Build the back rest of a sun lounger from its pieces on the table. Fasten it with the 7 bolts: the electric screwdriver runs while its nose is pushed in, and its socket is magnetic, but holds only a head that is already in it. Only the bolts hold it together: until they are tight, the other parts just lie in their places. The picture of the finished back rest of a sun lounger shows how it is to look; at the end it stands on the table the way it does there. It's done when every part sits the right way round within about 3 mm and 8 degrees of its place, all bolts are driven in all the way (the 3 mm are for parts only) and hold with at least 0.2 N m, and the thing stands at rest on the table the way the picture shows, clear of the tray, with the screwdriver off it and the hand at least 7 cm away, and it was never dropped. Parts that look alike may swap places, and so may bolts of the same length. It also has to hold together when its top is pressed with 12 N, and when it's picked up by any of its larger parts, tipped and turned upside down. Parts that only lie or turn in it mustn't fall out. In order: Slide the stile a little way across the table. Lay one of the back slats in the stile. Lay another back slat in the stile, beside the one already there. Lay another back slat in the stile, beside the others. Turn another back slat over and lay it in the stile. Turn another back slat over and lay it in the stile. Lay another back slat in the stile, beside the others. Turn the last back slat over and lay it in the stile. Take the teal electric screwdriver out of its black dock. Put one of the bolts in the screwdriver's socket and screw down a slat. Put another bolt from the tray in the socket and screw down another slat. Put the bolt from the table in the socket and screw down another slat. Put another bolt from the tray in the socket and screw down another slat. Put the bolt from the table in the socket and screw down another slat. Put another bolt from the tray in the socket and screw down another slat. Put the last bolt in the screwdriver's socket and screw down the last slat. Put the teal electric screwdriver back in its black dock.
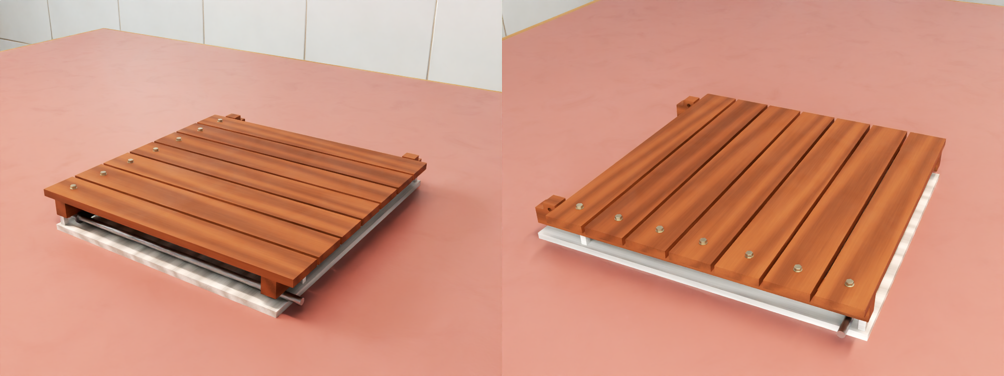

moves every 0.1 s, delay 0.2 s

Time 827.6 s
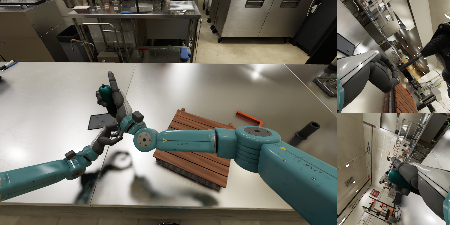C548 R442570331408461501499504600000t566597578i520530583m505525567e554581292 L457619331598482511511500401000t519460606i520447607m507455563e386582259 E500548

R500500500
hold
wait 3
Re499513491
hold
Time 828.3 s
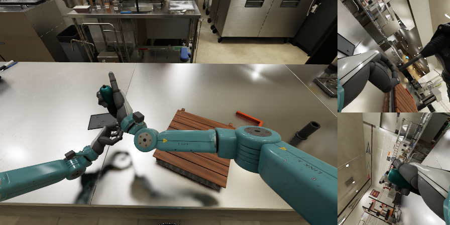C548 R442570331408461501499504600000t566597578i520530583m505525567e554581292 L457619331598482511511500401000t519460606i520447607m507455563e386582259 E500548

hold
hold
hold
hold
hold
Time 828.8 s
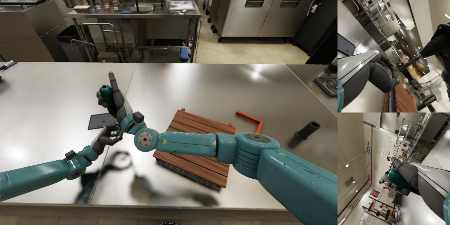C548 R442570331408461501499504600000t566597578i520530583m505525567e554585290 L457619331598482511511500401000t519460606i520447607m507455563e386582259 E500548

hold
R499500500
hold
R500501500
R500501500
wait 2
R500500500
R500501500
hold
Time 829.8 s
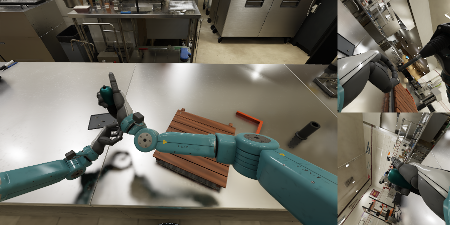C548 R442571331408461501499504600000t566597578i520530583m505525567e554585290 L457619331598482511511500401000t519460606i520447607m507455563e386582259 E500548

hold
hold
R499500500
R499501500
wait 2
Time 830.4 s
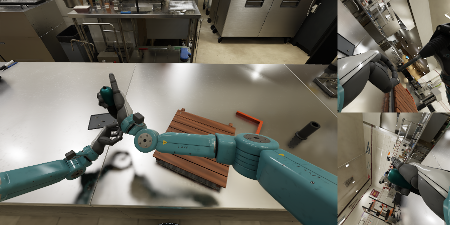C548 R442571331408461501499504600000t566597578i520530583m505525567e553585290 L457619331598482511511500401000t519460606i520447607m507455563e386582259 E500548

R500500500 Lt500494496
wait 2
R500501500
hold
R500500500
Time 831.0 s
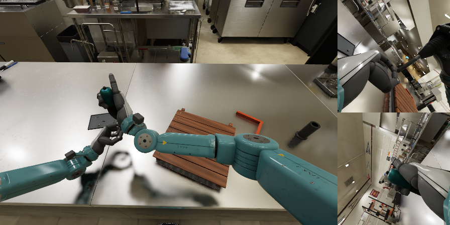C548 R442572331408461501499505600000t566597578i520530583m505525567e553585290 L457620331598482511511500401000t519460606i520447607m507455563e386582259 E500548

hold
R500500500500500500500
hold
hold
hold
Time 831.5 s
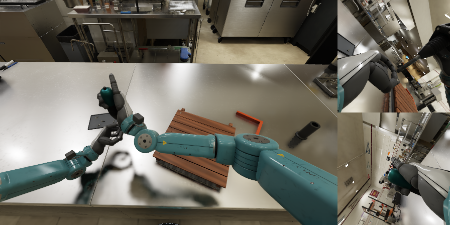C548 R442572331408461501499505600000t566597578i520530583m505525567e553585289 L457620331598482511511500401000t518460605i520447607m507455563e386582259 E500548

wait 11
Re495528476
hold
hold
hold
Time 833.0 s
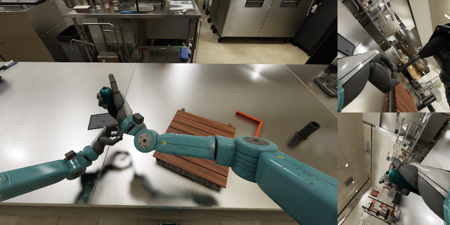C548 R442572331408461501499505600000t566597578i520530582m505525567e553589286 L457619331598481511511500401000t518460605i520447607m507455563e386582259 E500548

hold
Lt502494497
hold
hold
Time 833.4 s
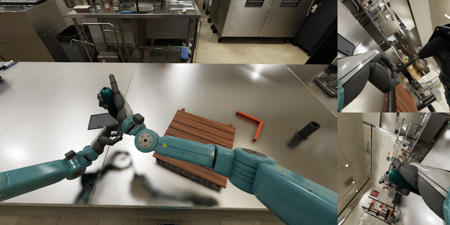C548 R442572331408461501499505600000t565597578i520530582m505525567e552592283 L457619331598482511511500401000t518460605i520447607m507455563e386582259 E500548

hold
hold
hold
hold
hold
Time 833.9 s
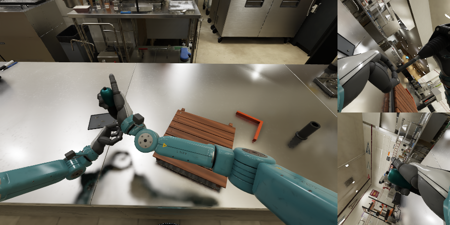C548 R442572331408461501499505600000t565597578i520530582m505525567e552592283 L457619331598482511511500401000t519460605i520447607m507455563e386582259 E500548

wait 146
Li501507495
hold
hold
hold
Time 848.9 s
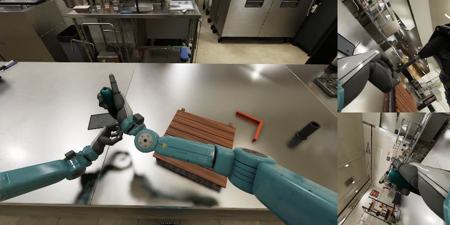C548 R442572331408461501499505600000t565597578i520530582m505525567e552592283 L457619331598482511511500401000t519460605i521447607m507455563e386582259 E500548

hold
hold
hold
hold
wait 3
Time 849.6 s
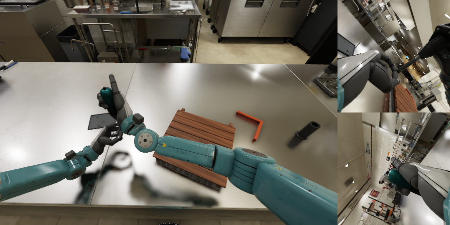C548 R442572331408461502500505600000t565597578i520530582m505525567e552592283 L457619331598482511511500401000t519460606i522448607m507455563e386582259 E500548

hold
hold
Lt502494497
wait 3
Lt499494497i498504498
hold
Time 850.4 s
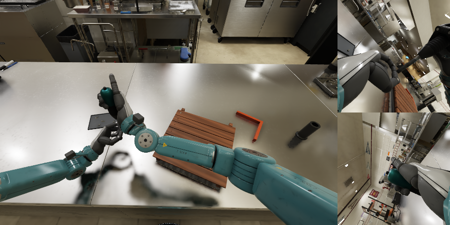C548 R442572331408461501500505600000t565597578i520530582m505525567e552592283 L457619331598482511511500401000t520459605i522449606m507455563e386582259 E500548

Li500505498
hold
hold
Lt500493496
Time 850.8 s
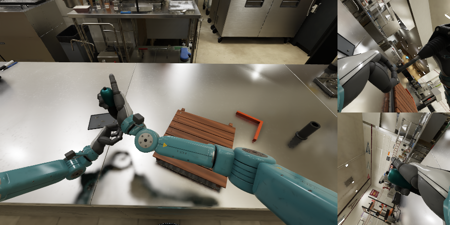C548 R442572331408461501499505600000t565597578i520530582m505525567e552592283 L457619331598482511511500401000t518459605i520449606m507455563e386582259 E500548

hold
hold
hold
hold
hold
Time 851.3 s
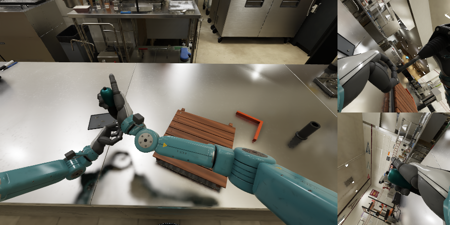C548 R442572331408461501499505600000t565597578i520530582m505525567e552592283 L457619331598482511511500401000t518459605i521449606m507455563e386582259 E500548

hold
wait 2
Lt501495498i500504498m500500501
Lt500502501i499498500m500501505
Lt500509502i498490501m500502508
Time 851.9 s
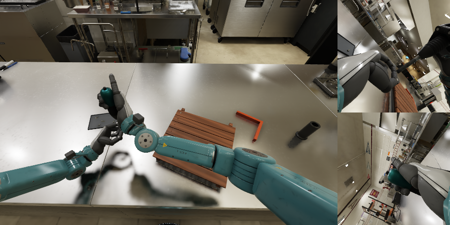C548 R442572331408461501499505600000t565597578i520530582m505525567e552592283 L457619331598482511511500401000t518459605i521449606m507455563e386582259 E500548

Lt500511501i498488501m499500506
Lt500510501i498491501m499500506
Lt500505500
Lt500501500m500500503
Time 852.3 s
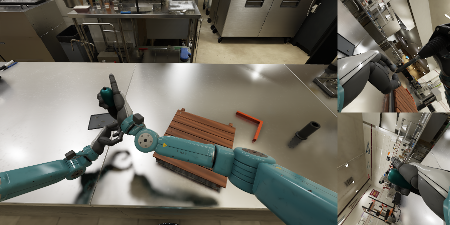C548 R442572331408461501499505600000t565597578i520530582m505525567e552592283 L457619331598482510511500401004t518467607i519439607m506457571e386582259 E500548

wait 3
R500499500
R500498499
R500495499 L497501499
R500493500 L493502499
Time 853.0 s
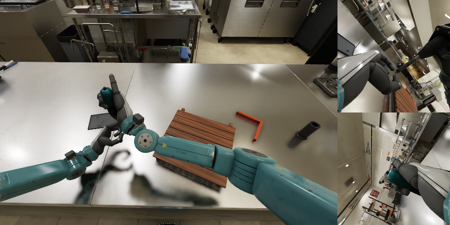C548 R442572331408460501499505600000t565597578i520530582m505525567e552592283 L457619331598482511511500401008t518469607i518437608m506457574e386582259 E500548

R501491501 L489502499
R503490503 L485503500
R510493507500501499500 L489503503500500502500
R519498512500502499500 L496503509499501505500
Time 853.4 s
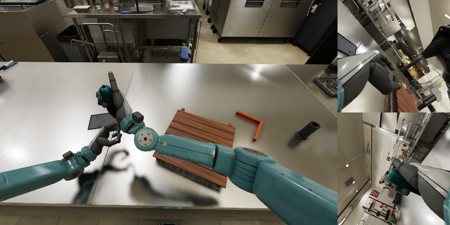C548 R442569331408460501499505600000t565597578i520530582m505525567e552592284 L454620331598482511511500401008t518469607i518436608m506457574e385582259 E500548

R526505516500503500500 L509502516499502508500
R531510520500504500500 L521501522500502511500
R536514522500504499500 L530500525500502513500
R540515524500504499500 L535500528499503514500
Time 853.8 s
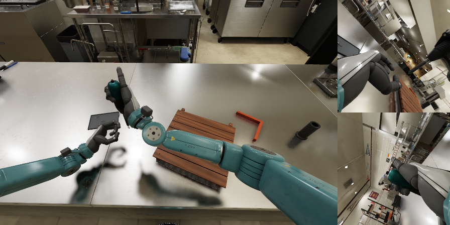C548 R448568335408461503501505600000t565597578i520530582m505525567e558591285 L452621333599487510510500400008t518469607i518436608m506457574e385581261 E500548

R541516525500504499500 L537501529499503514500
R542517526500504499500 L536501529499502514500
R541515526500504499500e524492503 L536501528500502514500
R539514524500504500500 L536501529500503515500
